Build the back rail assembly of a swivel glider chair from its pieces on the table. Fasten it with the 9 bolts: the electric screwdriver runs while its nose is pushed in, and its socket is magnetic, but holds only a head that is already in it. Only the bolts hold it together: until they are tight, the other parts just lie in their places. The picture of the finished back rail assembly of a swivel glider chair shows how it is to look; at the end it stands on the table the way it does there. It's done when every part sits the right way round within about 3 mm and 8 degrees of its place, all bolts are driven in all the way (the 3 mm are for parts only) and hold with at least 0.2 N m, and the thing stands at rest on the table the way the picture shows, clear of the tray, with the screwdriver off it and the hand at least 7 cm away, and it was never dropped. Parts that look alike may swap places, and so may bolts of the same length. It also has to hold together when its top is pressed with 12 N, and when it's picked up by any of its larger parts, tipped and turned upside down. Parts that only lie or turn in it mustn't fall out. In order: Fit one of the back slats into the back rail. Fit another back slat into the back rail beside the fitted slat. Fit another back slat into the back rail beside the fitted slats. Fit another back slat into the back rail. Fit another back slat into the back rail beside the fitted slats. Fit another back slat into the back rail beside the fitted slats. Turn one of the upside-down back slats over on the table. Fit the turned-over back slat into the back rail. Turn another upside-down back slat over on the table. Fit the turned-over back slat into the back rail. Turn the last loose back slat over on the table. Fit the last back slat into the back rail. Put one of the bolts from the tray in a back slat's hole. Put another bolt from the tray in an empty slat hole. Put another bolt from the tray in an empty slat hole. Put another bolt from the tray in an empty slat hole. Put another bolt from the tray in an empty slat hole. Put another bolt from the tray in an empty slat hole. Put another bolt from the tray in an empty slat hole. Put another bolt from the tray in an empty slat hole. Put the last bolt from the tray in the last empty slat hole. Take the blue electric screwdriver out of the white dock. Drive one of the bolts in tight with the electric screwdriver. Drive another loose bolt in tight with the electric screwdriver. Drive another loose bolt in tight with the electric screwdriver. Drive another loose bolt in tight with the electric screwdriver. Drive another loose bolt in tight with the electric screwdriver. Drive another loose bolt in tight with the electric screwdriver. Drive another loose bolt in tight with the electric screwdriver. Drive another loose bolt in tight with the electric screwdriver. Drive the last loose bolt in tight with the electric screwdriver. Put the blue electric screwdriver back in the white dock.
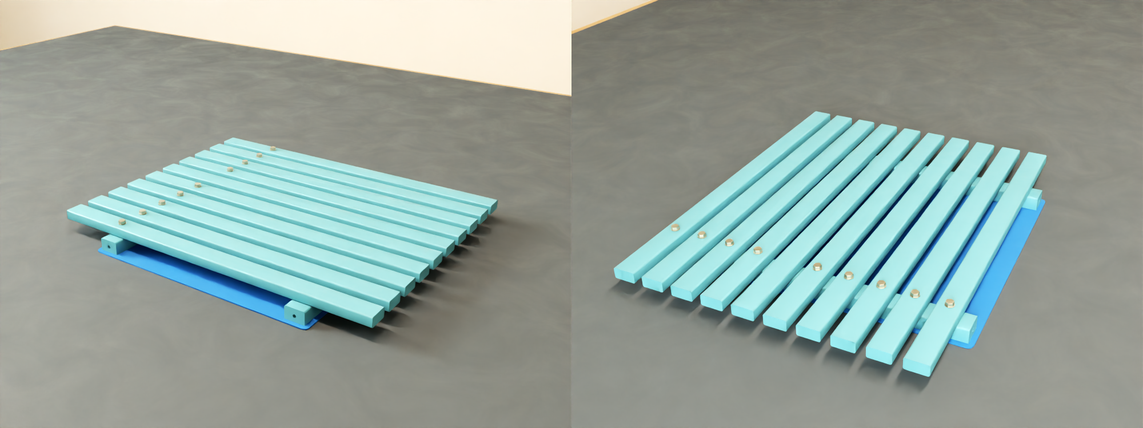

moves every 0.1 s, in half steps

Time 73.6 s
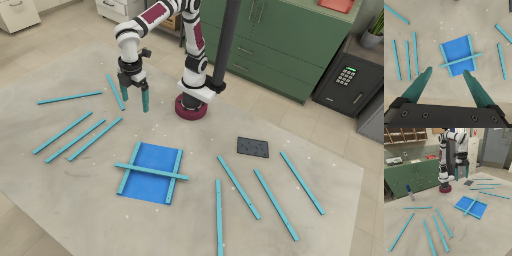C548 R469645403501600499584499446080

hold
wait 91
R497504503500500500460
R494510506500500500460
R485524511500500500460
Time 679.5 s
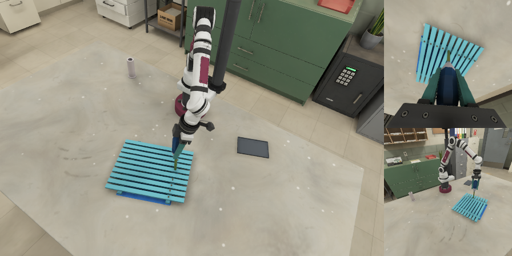C548 R503685383476597495515499401034

R500498500500510500500
R500498500500532500500
R500498500501538502500
R499498503501538502500
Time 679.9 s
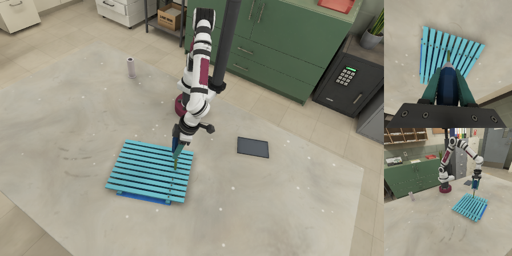C548 R503685383475597500499499400034

R499498503498538501500
R499498503498540501500
R501498502500538500500
R501500502500538500500
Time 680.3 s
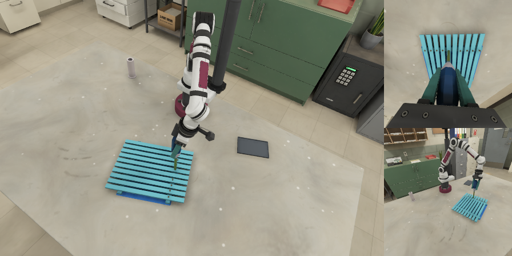C548 R503685384477597507470499405034

R501500502500538500500
R499498503501538502500
R501498502501538502500
hold
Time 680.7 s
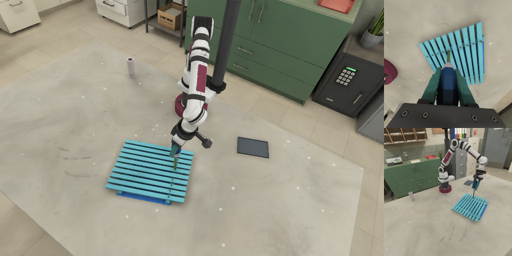C548 R502685384480597514444500417034

R500498500498490501500
R499498498500468500500
R499498498501462502500
R499498498501462502500
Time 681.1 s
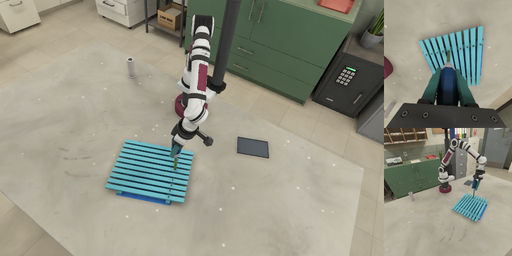C548 R503685384477597510458499409034

R499498498500460500500
R499498498500470500500
R499498498500486500500
hold
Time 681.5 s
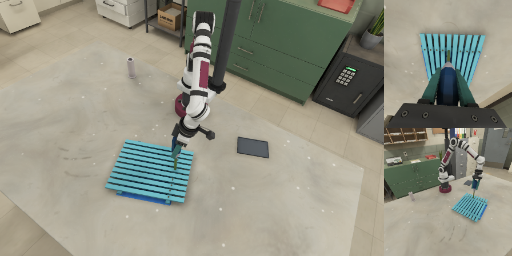C548 R503685383476597505478499402034

hold
hold
hold
hold
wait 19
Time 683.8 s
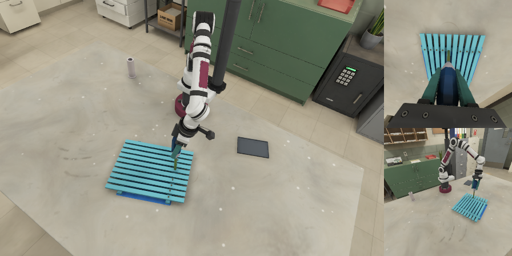C548 R503685383476597505478499402034

R501498497
R502500499
R501500502
R501500504
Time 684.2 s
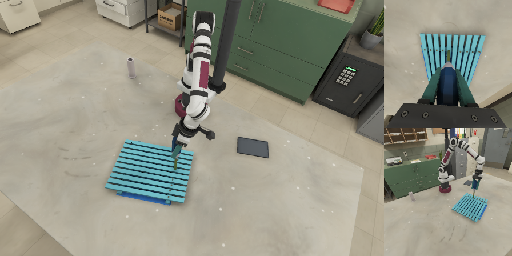C548 R503685383476597505478499402034

R501500504
hold
R500502500
R499504498
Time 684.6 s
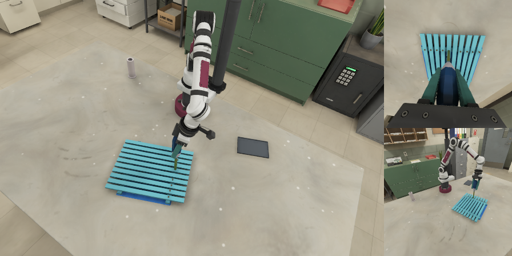C548 R503685384476597504478499402034

R500506500
R500506500
R500506500
R500506500
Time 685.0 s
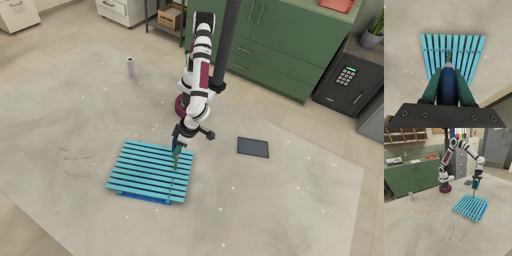C548 R503685383476597505478499402034

hold
R500506500
hold
hold
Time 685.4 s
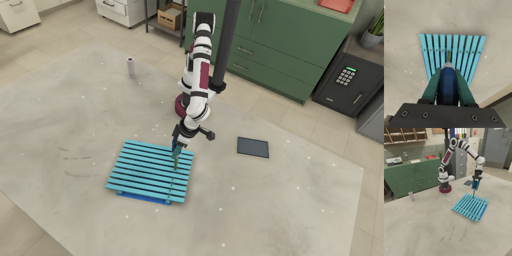C548 R503686383476597505478499402034

hold
hold
hold
hold
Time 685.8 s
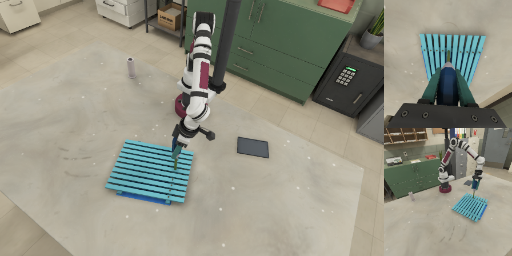C548 R503686383476597505478499402034

hold
hold
hold
hold
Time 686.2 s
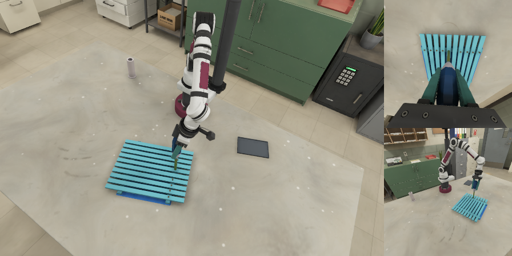C548 R503686383476597505478499402034

hold
hold
hold
hold
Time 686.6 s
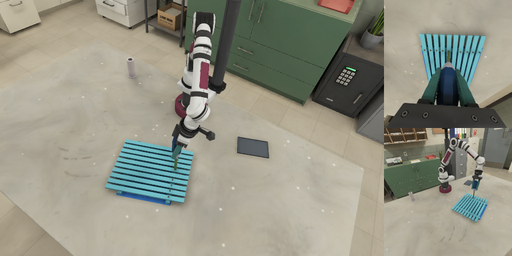C548 R503686383476597505478499402034

hold
hold
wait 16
R500506500
R501508502
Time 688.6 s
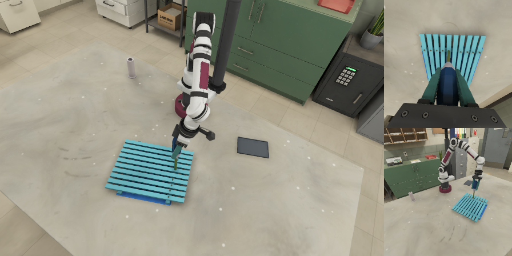C548 R503686383476597505478499402034

R501508502
hold
R500506500
hold
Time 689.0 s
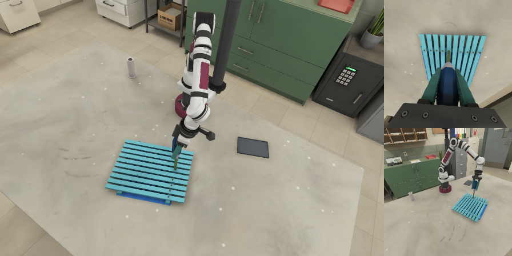C548 R503686384475597504478499402034

hold
hold
hold
R498506501
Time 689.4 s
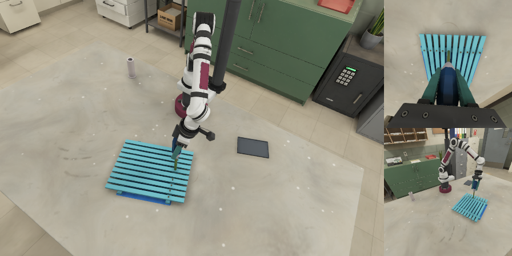C548 R503686383475597504478499402034

hold
R499506503
hold
R500506500
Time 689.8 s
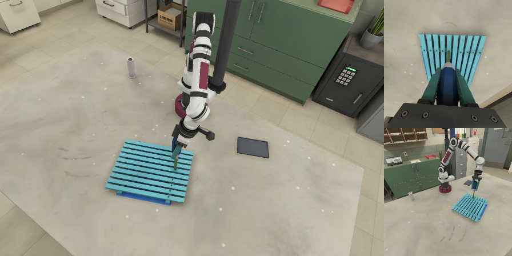C548 R503686384476597504478498402034

hold
hold
R500506500
hold
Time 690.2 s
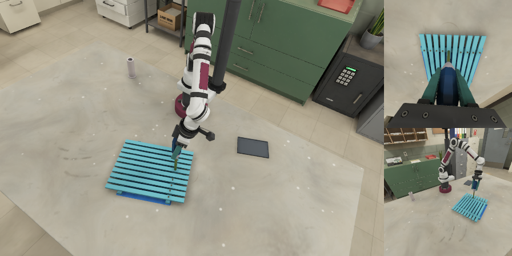C548 R503687383476597504478499402034

R500506500
hold
R500506500
hold
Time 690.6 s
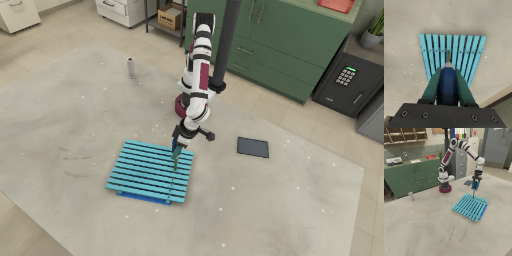C548 R503687383476597504478499402034

R500506500
R498508501
hold
hold
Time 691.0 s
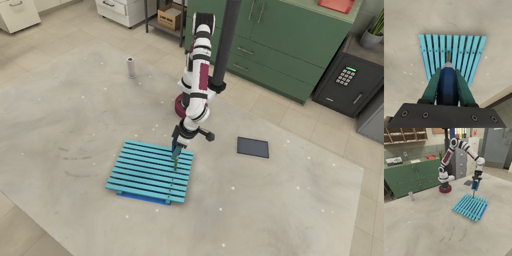C548 R503687383476597504478499402034

R500506500
hold
hold
hold
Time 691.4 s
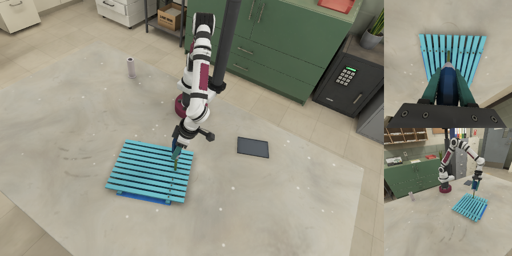C548 R503687383476597504478499402034

R501506502
hold
hold
R500506500
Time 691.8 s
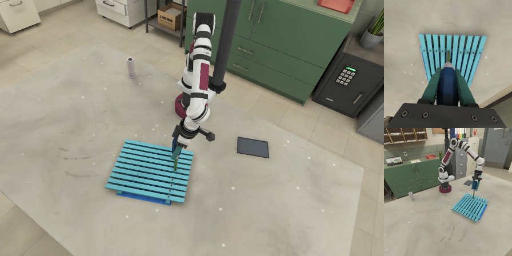C548 R503687384476597504478499402034

hold
hold
hold
hold
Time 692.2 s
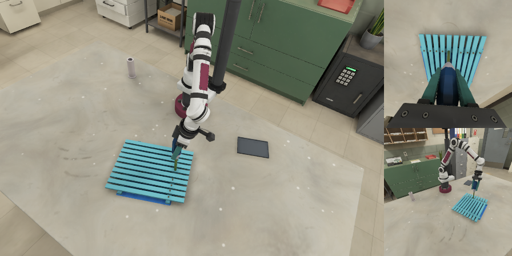C548 R503687383476597504478499402034

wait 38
R500504500
R500494500
R501484502
R500482500
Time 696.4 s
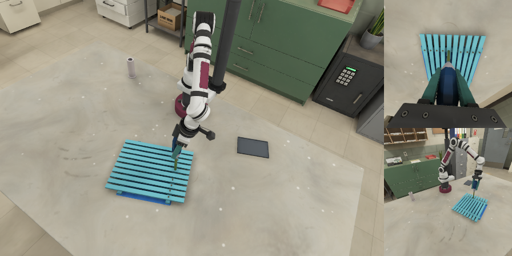C548 R503685384476597504478499402034

R499478496
R498484486
R496494480
R493498471
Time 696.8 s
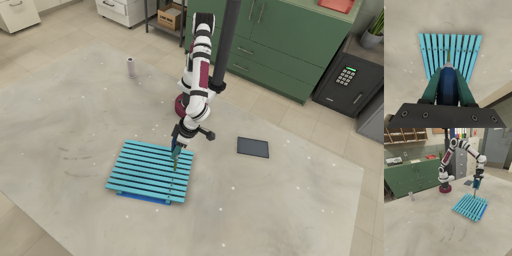C548 R502683380476597505478499403034

R493498464
R493498464
R492498469
R495498478
